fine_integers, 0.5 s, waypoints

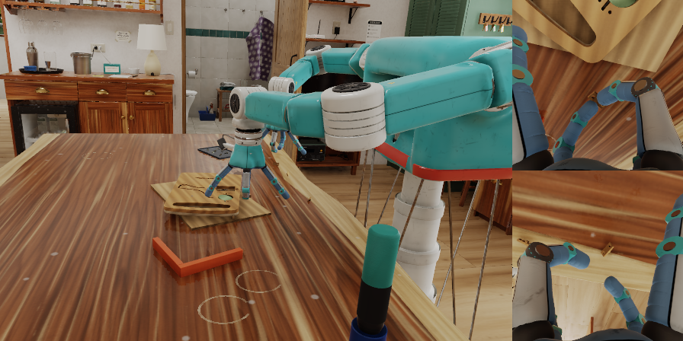R 327 -368 815, 0 0 -100, -50 -87 0, 26, tips 0 -20 112, 90 0 114, 0 20 111, -93 0 111. L 480 95 829, 0 0 -100, -13 -99 0, 5, tips 0 9 111, 86 0 116, 0 -9 111, -91 0 114. Base. Camera 577 951 1166, -13 -94 -30, -99 12 5
32683,-36758,81536,30345,-8059,-16,2622,0,-1994,11151,9006,0,11377,0,1968,11112,-9325,0,11117,47988,9467,82928,31336,-2114,-73,455,0,887,11093,8574,0,11626,0,-908,11135,-9053,0,11351,0,0,0

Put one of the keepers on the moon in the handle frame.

31919,-38076,81136,30341,-8064,-43,2526,0,-2051,11068,9339,0,11062,0,1969,11081,-9476,0,10959,52429,2886,80328,31325,-2099,-10,0,0,581,10901,8528,0,11635,0,-462,10840,-9040,0,11370,-80,0,-1
